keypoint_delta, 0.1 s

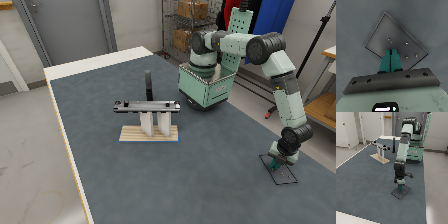R 474 706 465, 4 100 6, 82 0 -57, 6. Camera 1482, 0 65 76, 100 0 0

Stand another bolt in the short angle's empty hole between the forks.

R500497500505500496495500504
